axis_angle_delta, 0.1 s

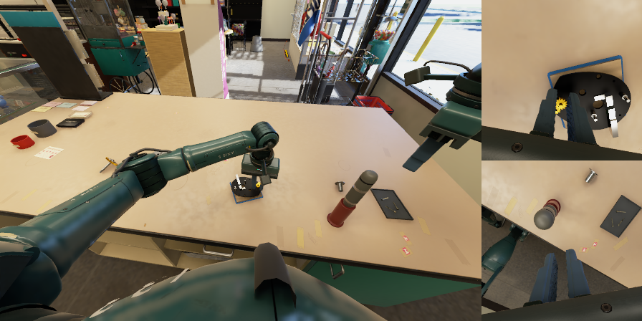R 392 -290 276, 0 0 -100, 71 -70 0, 13. L 482 2 36, 1 1 -100, 6 100 1, 14. Base. Camera 111 11 506, 72 10 -69, 14 -99 0

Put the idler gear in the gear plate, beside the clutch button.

left position: 0.0 0.0 -0.2; gripper: 0.0
base: 0.0 0.0 0.0
